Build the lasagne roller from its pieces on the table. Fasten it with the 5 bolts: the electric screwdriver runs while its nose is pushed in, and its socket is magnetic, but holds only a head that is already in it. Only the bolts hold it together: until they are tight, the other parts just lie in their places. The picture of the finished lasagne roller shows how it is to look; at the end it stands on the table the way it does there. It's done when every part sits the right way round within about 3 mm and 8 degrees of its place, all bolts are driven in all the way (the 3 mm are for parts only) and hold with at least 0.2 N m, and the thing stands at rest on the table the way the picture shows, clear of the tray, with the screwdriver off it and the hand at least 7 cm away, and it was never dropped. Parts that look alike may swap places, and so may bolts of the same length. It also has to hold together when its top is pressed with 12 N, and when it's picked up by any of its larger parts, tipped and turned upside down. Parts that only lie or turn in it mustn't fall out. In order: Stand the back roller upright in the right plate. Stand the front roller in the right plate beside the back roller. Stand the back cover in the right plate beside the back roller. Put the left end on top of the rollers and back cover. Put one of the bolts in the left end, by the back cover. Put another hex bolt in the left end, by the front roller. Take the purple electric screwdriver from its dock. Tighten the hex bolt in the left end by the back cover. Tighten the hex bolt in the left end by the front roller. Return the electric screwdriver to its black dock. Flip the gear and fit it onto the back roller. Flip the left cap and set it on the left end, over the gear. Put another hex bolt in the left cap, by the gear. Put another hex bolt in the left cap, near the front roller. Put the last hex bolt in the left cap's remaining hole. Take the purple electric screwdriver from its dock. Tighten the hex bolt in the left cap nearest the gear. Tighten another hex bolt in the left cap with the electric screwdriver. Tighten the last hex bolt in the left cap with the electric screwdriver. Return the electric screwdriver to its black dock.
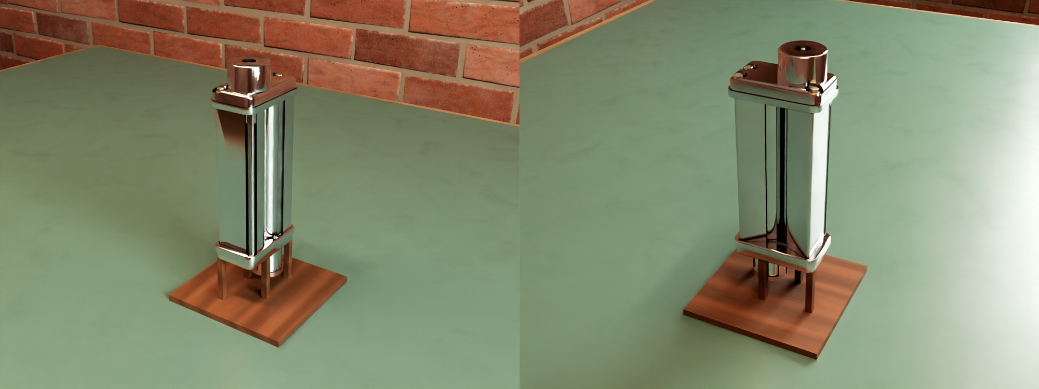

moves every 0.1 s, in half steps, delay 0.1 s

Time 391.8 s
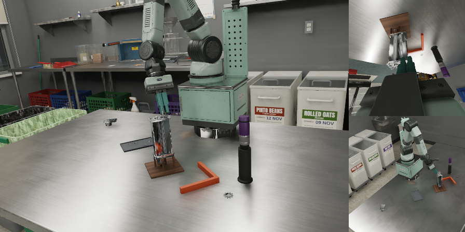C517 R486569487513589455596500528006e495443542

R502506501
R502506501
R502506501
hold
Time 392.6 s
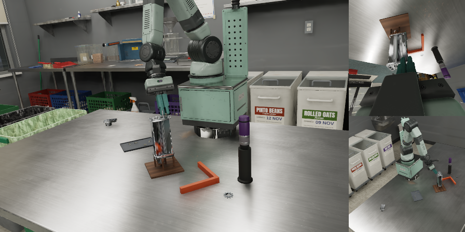C517 R486570487513589455596500528006e494443541

hold
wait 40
R502500501500500500514
R502500501500500500504
hold
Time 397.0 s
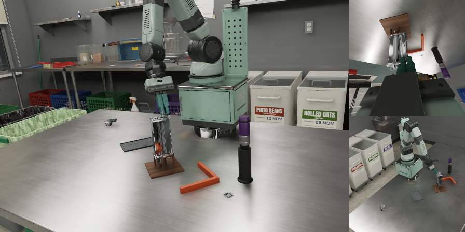C517 R486570487513589456596500528006e494443541

hold
hold
hold
hold
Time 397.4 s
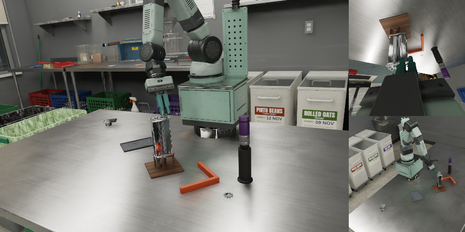C517 R486570487513589456596500528010e494443541

hold
hold
hold
hold
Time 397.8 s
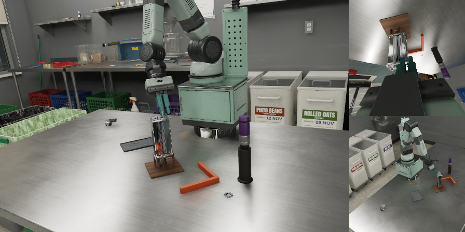C517 R486570487513589456596500528010e494443541

hold
hold
hold
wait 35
R500498500
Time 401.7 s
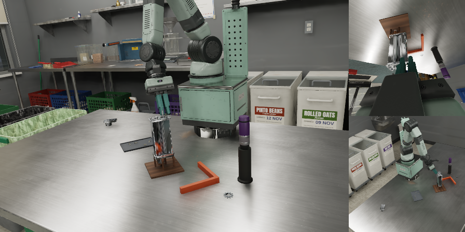C517 R486570487513589456596500528010e494443541

R499488502
R498478504
R498470510
R493470515498498499504
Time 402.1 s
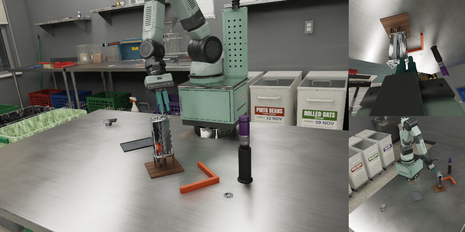C517 R486567488513589455596500528010e496442542

R487486520496498498500
R474506528495498498503
R464526537493498497500
R454538545491496496500
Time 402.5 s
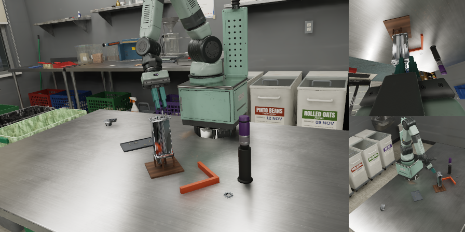C517 R482566493515587453595500530014e498440546

R447546555489494495500
R441550564487494494500
R439552569486496496505
R439552569486496496500
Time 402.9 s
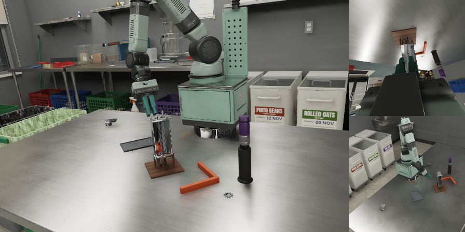C517 R471575505520582446594499533013e482448550

R440552570487494494500
R441552568489494495500
R439552569488496497500
R439552569486496496500
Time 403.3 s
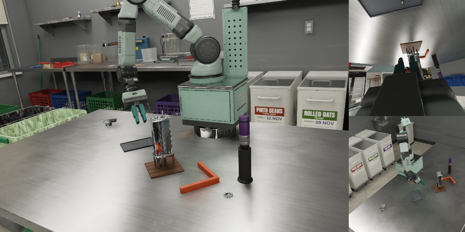C517 R459586519525576440593499537018e465460558

R439552567487496494500
R442552566489494495503
R449548560489494495500
R456542550490496498500
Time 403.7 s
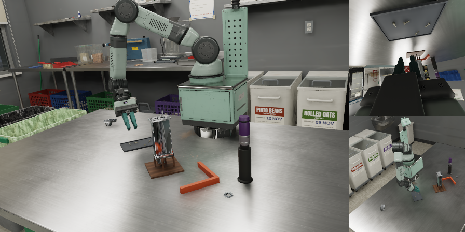C517 R446597533530569434591499541018e453476568

R465538539492498499497
R475534526495498498500
R487536510
R496540498
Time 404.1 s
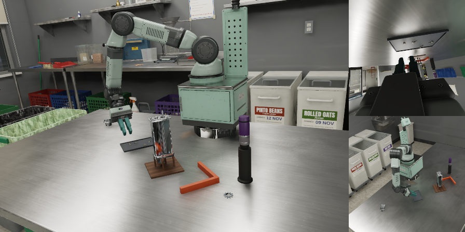C517 R440605540533565432590500543016e447488574

R501534492
R503526493
R502518495
R503514497
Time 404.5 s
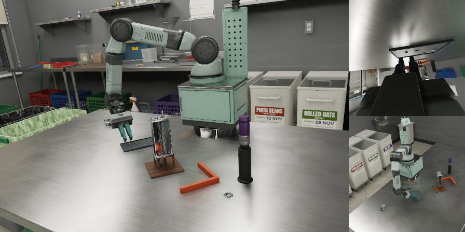C517 R440611539533565431590500543016e445495574

hold
hold
hold
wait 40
R500502500498500499500
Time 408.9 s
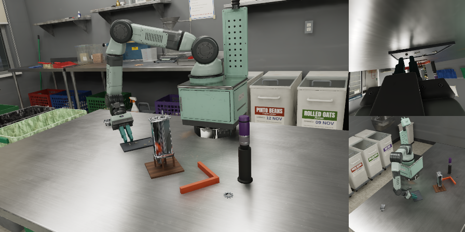C517 R440612539532565432591500542016e445496574

R502504501
R502506501500498500500
R502506501
R502506501500498500500
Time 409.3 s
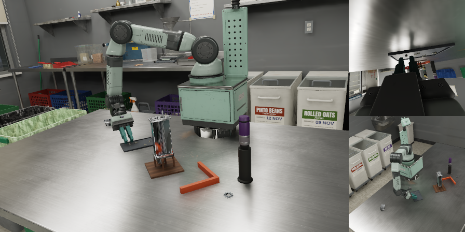C517 R441613539533565431590500543016e444497574

hold
R502504501
R500504500
R500506500
